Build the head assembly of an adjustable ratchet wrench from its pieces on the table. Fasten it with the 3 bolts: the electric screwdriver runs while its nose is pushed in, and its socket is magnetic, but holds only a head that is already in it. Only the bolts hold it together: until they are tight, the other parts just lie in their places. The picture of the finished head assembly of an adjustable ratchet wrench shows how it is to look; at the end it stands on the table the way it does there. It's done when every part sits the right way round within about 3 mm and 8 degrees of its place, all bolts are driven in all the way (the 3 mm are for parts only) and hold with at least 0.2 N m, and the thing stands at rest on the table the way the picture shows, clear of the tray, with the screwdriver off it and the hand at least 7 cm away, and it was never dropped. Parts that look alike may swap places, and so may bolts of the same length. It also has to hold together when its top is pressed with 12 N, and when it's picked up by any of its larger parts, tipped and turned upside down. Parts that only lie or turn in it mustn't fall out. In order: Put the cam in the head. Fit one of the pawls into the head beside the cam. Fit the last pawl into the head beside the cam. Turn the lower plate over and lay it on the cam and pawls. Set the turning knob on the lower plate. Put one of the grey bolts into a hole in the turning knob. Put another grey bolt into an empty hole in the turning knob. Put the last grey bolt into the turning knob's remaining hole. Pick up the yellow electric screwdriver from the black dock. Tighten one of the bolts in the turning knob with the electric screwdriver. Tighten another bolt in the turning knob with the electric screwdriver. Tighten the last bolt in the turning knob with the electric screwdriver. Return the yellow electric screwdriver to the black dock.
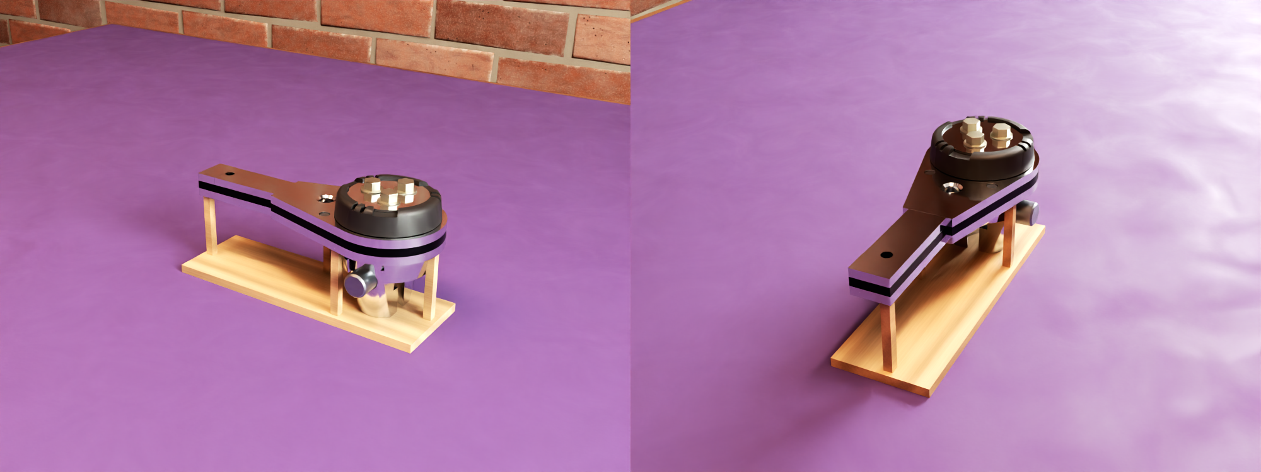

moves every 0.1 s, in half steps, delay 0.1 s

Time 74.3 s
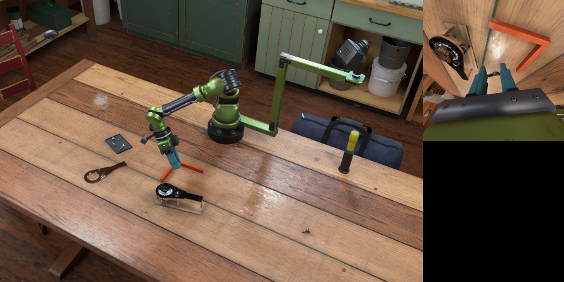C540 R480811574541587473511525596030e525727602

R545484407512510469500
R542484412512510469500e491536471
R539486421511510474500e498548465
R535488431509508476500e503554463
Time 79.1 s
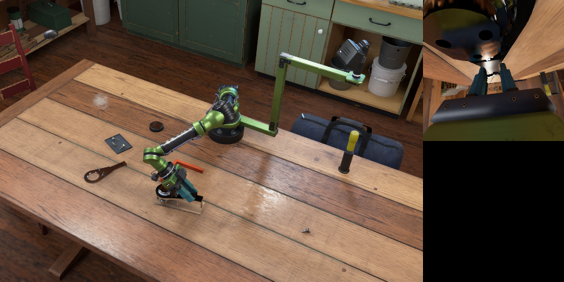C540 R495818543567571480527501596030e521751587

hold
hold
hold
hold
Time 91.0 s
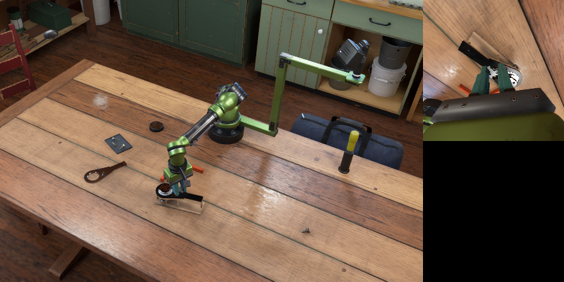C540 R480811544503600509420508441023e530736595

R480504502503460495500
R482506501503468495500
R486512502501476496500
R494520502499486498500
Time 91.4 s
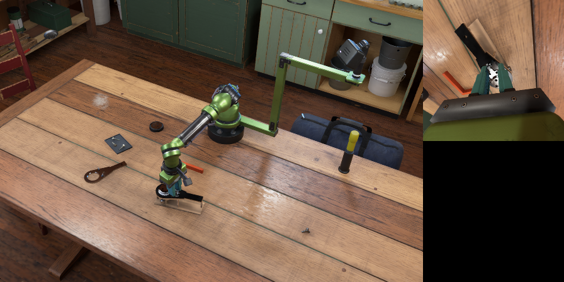C540 R476812545504599512439512422023e524737595

R497522503
hold
R500502500500500500500
hold
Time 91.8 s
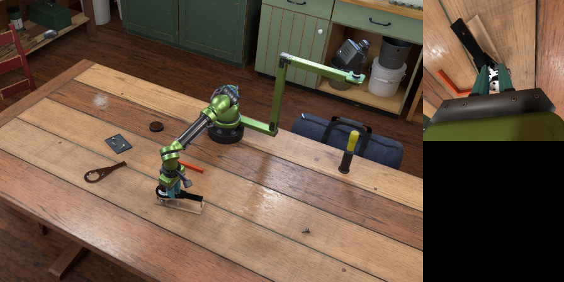C540 R476815545504599512442512419023e523738594

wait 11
R499502498
R501502498499498498500
R501504498
R499504498
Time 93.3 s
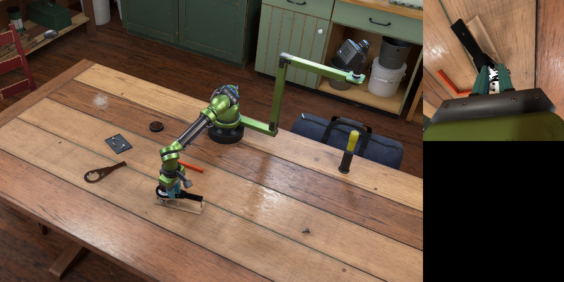C540 R476815545505599512443512419023e523738594

hold
R500502500
R500504500
R499504498
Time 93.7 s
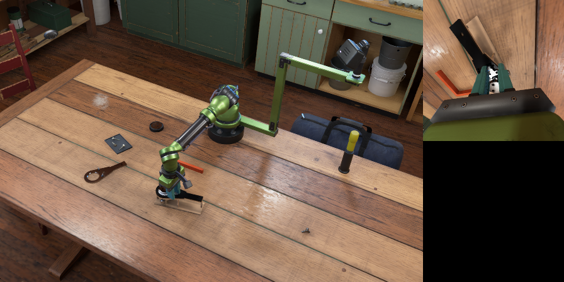C540 R476816544505599512443512419023e523738594

hold
R499500498
R499500498492500502500
R501502498485500505500
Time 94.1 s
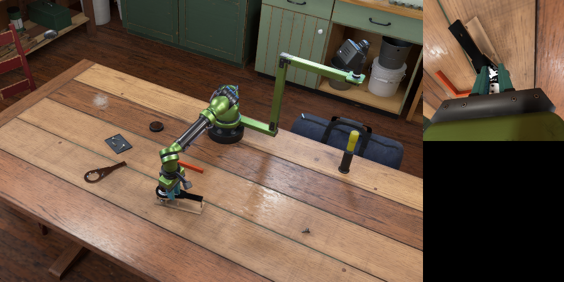C540 R476816544505599511443512419023e523739593

R502502499483500505500
R502502499483498505500
R501502502489492503500
R501500502496486501500
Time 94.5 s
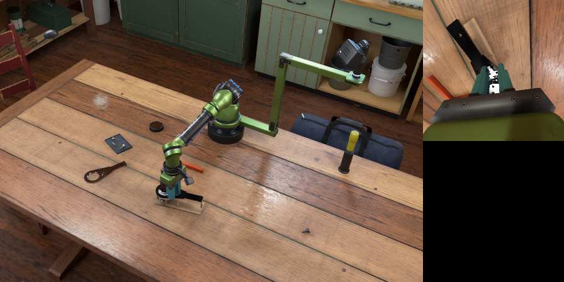C540 R476817544500600499445499417023e526732597

R501500502500488500500
hold
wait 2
R500500500500500500515
R500500500500500500505
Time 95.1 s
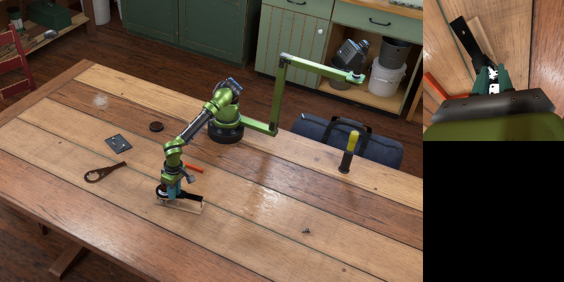C540 R476817544500600499449499414023e526732598

hold
hold
hold
hold
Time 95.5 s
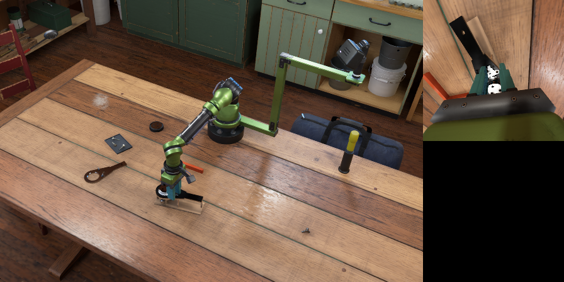C540 R476817544500600499449499414028e526732598

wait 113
R500494500
R502480499500496500500
R507468496498488501500
R519470494496476499500
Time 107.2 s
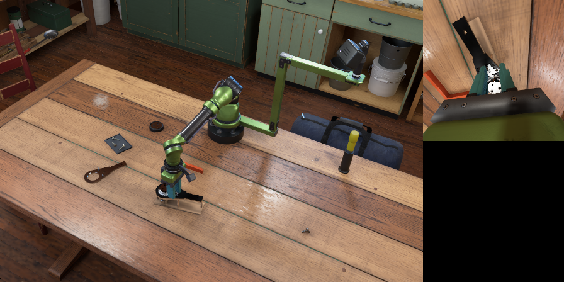C540 R476813544500600498453498412028e526730599

R531480493494462500500
R543490489492450502500
R548496487493442504500
R551500489493440504500
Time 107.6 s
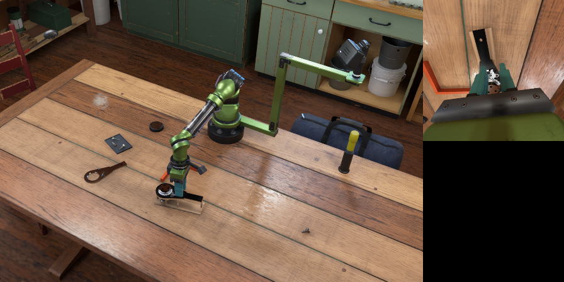C540 R484810542501600493480494402028e528726603

R551500491491440505500
R551500489492440507500
R550500487492440507500
R548498487490442509500
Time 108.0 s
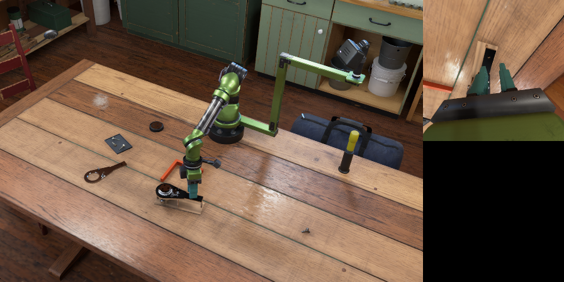C540 R494810540500599487525488404028e530721608

R549498489490442509500
R549500489492442509500e513488515
R548500487493442511500
R548498485491442513500
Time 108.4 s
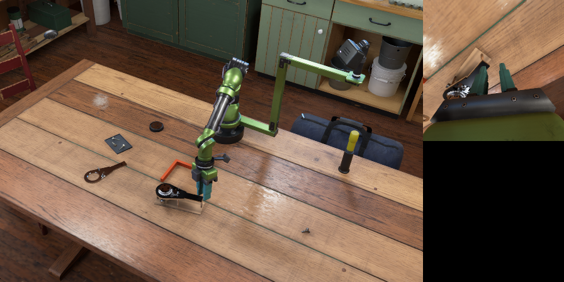C540 R506810537500598480569486429028e533718612

R546498488491442513518
R546498488491442513500
R548498487492442515500
R552500486491442517500
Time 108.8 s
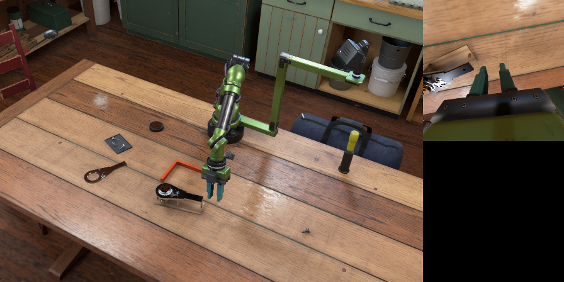C540 R516810534500597474592490461028e533716614

R552500484491444517500
R550500487491444517500
R549500489493444517500
R548498487491444519500
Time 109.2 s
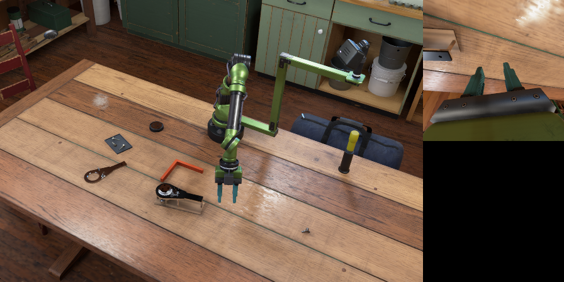C540 R528810531499594467600503508046e535715616

R548500485492444521500
R548502487492444521500
R548504487492444523500
R548504485491446524500
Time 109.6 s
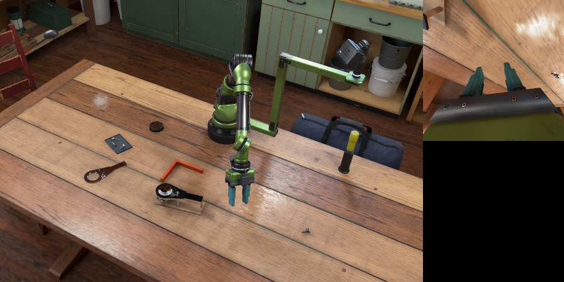C540 R538810529499592461585521548046e537715616

R542502485492454521500
R521500494497476511500
R506500498
hold
